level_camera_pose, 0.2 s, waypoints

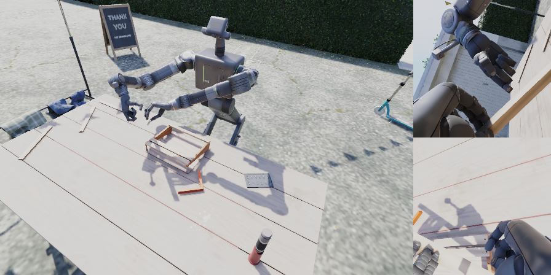R -342 710 1013, 88 46 -14, -45 72 -53, 28, tips 16 17 107, 17 76 108, 6 43 74, -10 40 66, -21 39 59. L -276 693 954, -56 66 -50, 83 48 -29, 3, tips 17 -38 123, 21 -57 125, 6 -55 124, -12 -52 121, -28 -55 110. Base. Camera 948, 3 65 76, 100 -5 0
R415677503588546486455572447028t500500500i500500500m500500500r500500500l500500500 L431673488444566450583548471003t500500500i500500500m500500500r500500500l500500500 B500500500

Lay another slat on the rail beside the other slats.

R417679503588546487455571447027 L431673489445567449583547471000t499467482i498524488m499512493r501504498
